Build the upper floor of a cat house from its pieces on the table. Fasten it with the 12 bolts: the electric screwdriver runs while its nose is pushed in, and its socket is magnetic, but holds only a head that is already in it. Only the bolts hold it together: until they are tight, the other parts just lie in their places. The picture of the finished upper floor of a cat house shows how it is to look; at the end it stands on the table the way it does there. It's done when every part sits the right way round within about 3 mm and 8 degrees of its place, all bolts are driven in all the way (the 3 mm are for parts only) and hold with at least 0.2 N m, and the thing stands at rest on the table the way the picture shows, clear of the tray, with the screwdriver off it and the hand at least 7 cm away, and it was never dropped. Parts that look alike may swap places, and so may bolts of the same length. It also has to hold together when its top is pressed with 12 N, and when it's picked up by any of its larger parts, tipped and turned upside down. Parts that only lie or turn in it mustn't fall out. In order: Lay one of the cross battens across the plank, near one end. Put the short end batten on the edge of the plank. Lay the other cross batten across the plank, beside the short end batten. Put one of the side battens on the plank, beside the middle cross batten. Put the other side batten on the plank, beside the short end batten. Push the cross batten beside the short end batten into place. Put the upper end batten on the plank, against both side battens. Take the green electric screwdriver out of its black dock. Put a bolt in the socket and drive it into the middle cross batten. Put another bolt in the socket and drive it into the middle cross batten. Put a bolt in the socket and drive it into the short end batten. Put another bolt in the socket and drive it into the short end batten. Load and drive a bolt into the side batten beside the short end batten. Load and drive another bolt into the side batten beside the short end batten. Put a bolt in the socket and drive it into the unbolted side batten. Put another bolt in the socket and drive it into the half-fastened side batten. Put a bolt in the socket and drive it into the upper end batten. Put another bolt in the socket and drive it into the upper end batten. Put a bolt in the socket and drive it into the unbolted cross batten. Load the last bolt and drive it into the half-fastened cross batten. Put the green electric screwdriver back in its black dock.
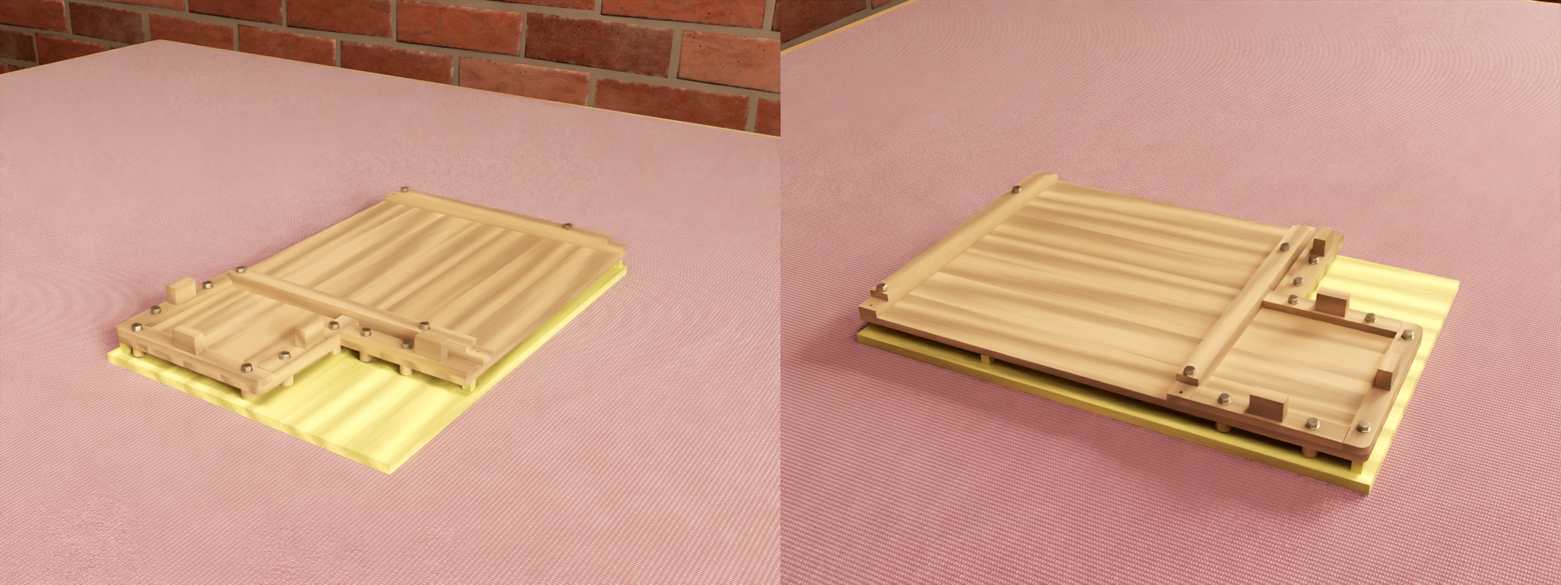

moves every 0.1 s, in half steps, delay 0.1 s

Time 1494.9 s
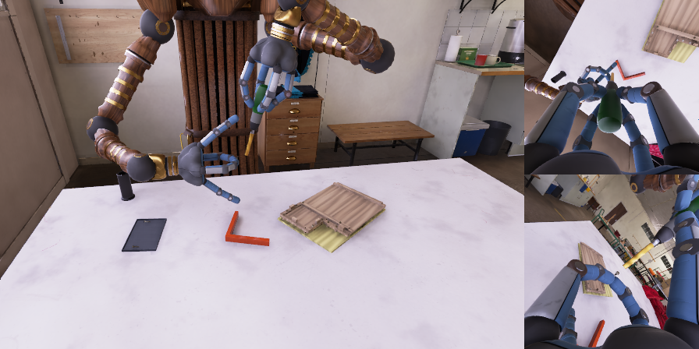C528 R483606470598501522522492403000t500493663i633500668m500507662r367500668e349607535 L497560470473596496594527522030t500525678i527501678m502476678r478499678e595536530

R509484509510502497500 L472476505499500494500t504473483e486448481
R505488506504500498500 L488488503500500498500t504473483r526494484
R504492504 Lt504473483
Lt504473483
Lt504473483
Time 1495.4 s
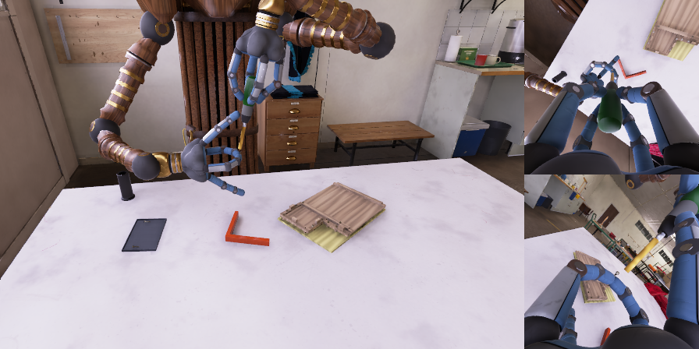C528 R485603471598496519519501402000t500493663i633500668m500507662r367500668e349610538 L492556470477597496595523522030t500525678i527501678m502476678r478499678e591524524

Lt504473483
Lt504473483
Lt504473483
Lt504473483
Lt504473483
Lt504473483
Lt504473483
Lt504473483
Lt504473483i455504467r526495484
Lt504473483
Lt504473483m496540471
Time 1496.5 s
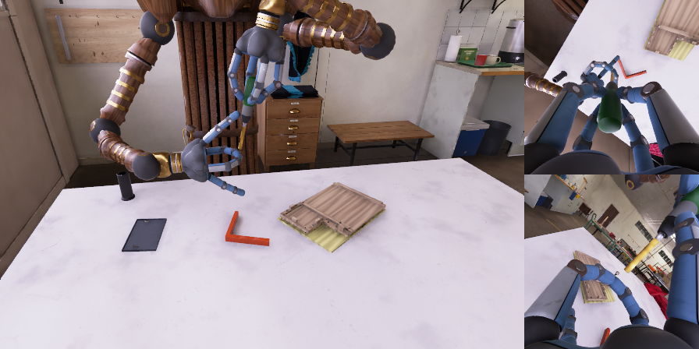C528 R485603471598496519519500402000t500493663i633500668m500507662r367500668e349610538 L492556471477597496595523522030t500525678i527500678m501476678r478500678e592524524

Lt504473483r527494484
Lt504473483i456506467r527493484
Lt504473483
Lt504472483m498540471
Lt504472483
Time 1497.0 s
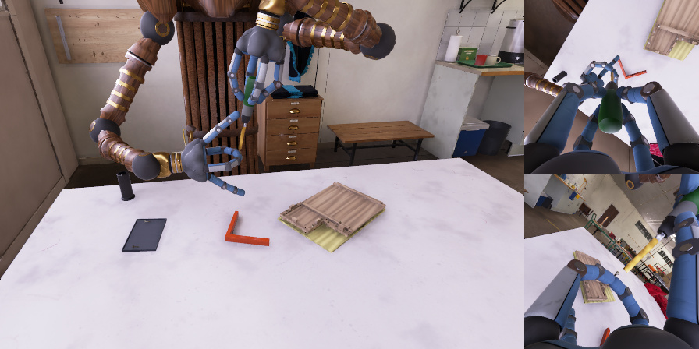C528 R485603471598496519520500402000t500493663i633500668m500507662r367500668e349610538 L492556471477597496595523522030t500525678i526500678m500476678r477500678e592524524

Lt504472483
Lt504472482
Lt504472482
Lt504472482
Lt504472483
Lt504472483
Lt504472483
Lt504472483r527492484
Lt504472483i456507468
Lt504472483m499540472
Lt504472483
Lt504472483
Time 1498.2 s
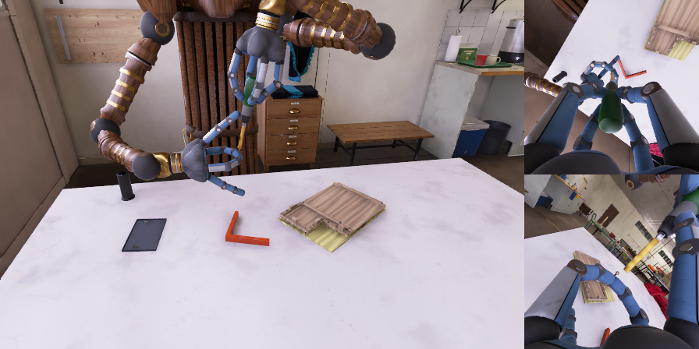C528 R485603471598496519520500402000t500493663i633500668m500507662r367500668e349610538 L492556471477597496595523522030t500525678i526500678m501476678r477500678e592524524

Lt504472483r527494484
Lt504472483
Lt504472483i456505468
Lt504472483
Lt504472483
Lt504472483
Lt504472482
Lt504472482
Lt504472483
Lt504472483r527495484
Lt504472482
Lt504472482
Lt504472482i456504468
Lt504472482
Lt504472482
Lt504472482
Lt504472482
Lt504472482
Lt504472482
Lt504472482m497539472
Lt504472482
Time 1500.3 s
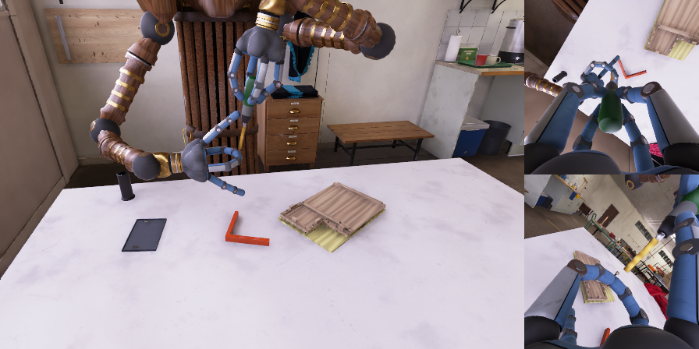C528 R485603471598496519519500402000t500493663i633500668m500507662r367500668e349610538 L492556471477597496595523522030t500525678i526501678m501476678r477500678e592524524

Lt504472482r527496484
Lt504472482
Lt504472482
Lt504472482
Lt504472482
Lt504472482m498539472
Lt504472482
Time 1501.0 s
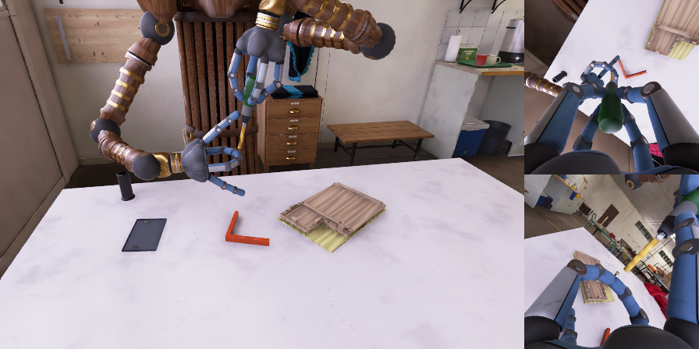C528 R485603471598496519519500402000t500493663i633500668m500507662r367500668e349610538 L492556471477597496595523522030t500525678i526500678m501476678r477500678e592524524

Lt504472482
Lt504472482
Lt504472482
Lt504472482
Lt504472482
R500496500498500502500 Lt504472482
R496494498498500504500 Lt504472482
R494492497498500504500 Lt504472482m499539472
R493490495498500504500 Lt504472482
R496488496500500504500 Lt504472482
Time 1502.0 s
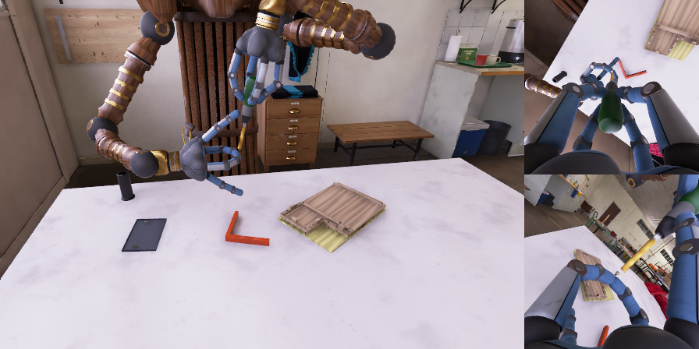C528 R484602470598499519519500402000t500493663i633500668m500507662r367500668e348608537 L492556471477597496595523522030t500525678i526500678m501476678r477500678e592524524

R500492500 Lt504472482
R502494504 Lt504472482
R502494504 Lt504472482
R500494502 Lt504472482
R500494502 Lt504472482
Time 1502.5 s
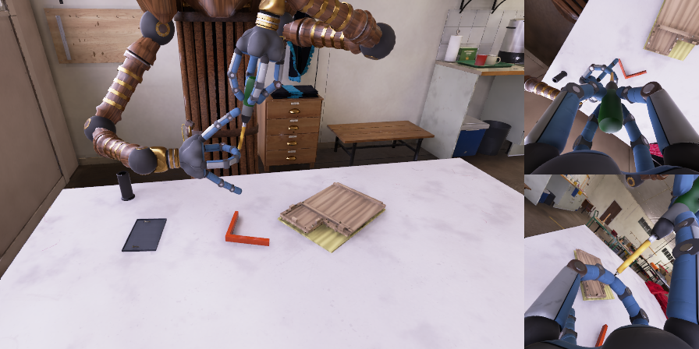C528 R484600470598500519519501402000t500493663i633500668m500507662r367500668e347607535 L492556471477597496595523522030t500525678i526500678m501476678r477500678e592524524

R502494504 L500498504502486502500t504472482
R502494504 L500498504508458501500t504472482
R502494502m500497498 L500498504514434502500t504472482
R502494502 L500498502519418504500t504472482e504486504
L502498504521412504500t504472482
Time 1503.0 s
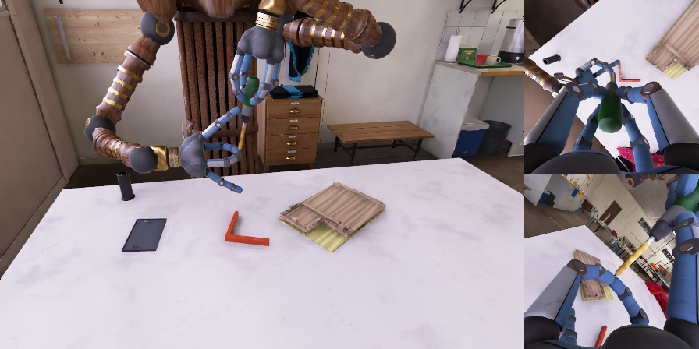C528 R484599470598500520520501402000t500493663i633500668m500507663r367500668e347606534 L492556471477597495579522558030t500525678i526500678m501476678r477500678e592524525

R502496504 L503498506519412504500t504472482e504484504
R502496504 L501500506519412504500t504472482
R500494502 L500496504519414504500t504472482e502484502
R500494502e497498492 L500496504519416506500t504472482
L501498506515430504500t504472482m499539473e502486504
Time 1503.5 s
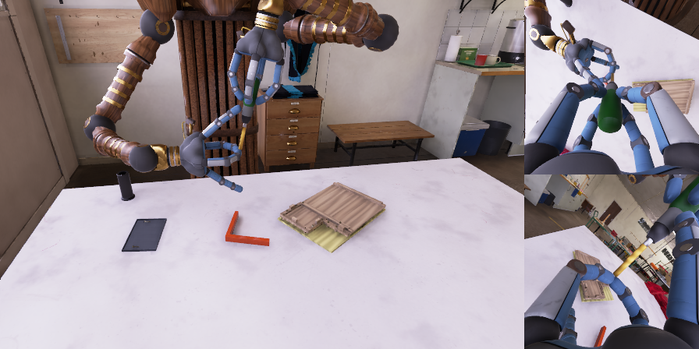C528 R485598470598500520520501402000t500492663i633500668m500507663r367500668e347605535 L493557471479598494515509598030t500525678i526500678m501476678r477500678e593518526

L501498506510454503500t504472482
L500494504498508502500t504472482
Rm501497497 L500496502486560499500t504472482
L500498502482584498500t504472482e495520494
R500498502 L498498500482588498500t504472482
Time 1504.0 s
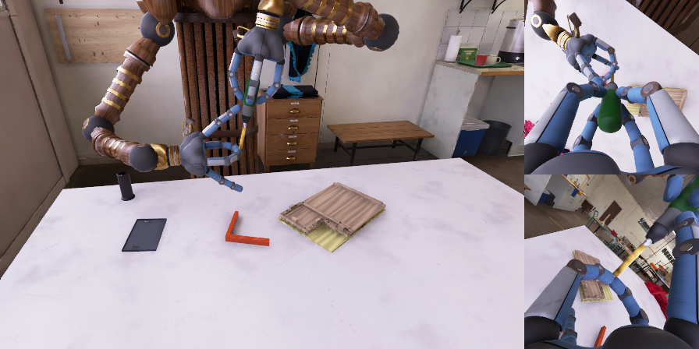C528 R485598470598500519519501402000t500492663i633500668m500507663r367500668e346606533 L493557472478597494509508599030t500525678i526501678m501476678r477500678e594518526

L498498500482588498500t504472482
L498498502482588498500t504472482e493520493
R502496502e499504492 L498494500480586498500t504472482
L498494500480586498500t504472482
R500496504 L498494502481588496500t504472482
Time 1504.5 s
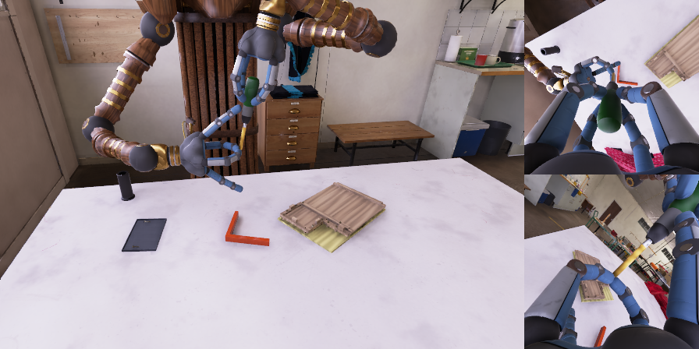C528 R485598470598500519519501402000t500492663i633500668m500507663r367500668e346606533 L492557471477597495575521562030t500525678i526501678m501476678r477499678e593522525

R500500504 L498500504483580496500t504472482r527497483
L498498502494522501500t504472482m498539472e498504498
L500498504508462503500t504472482
R500496502 L502496504506474501500t504473482i456504468
R500496500 L500496504496514500500t504473482
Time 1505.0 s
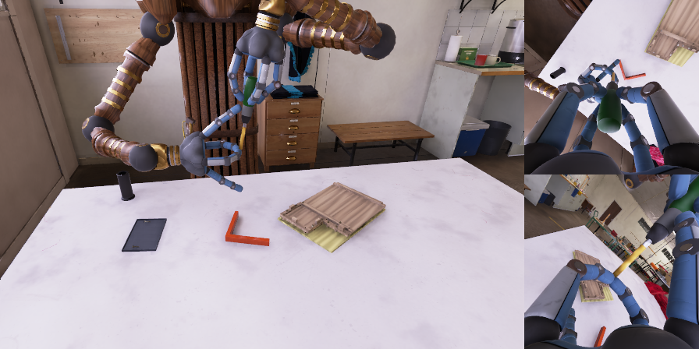C528 R485598470598500519519501402000t500492663i633500668m500507663r367500668e346606533 L492557471477597496592523530030t500525678i526500678m501476678r477499678e592524525

L500498502494522501500t504472482
L500498502t504472482
Lt504472482
Lt504472482
Lt504472483
Lt504472483i456503468
R498500502 Lt504473483
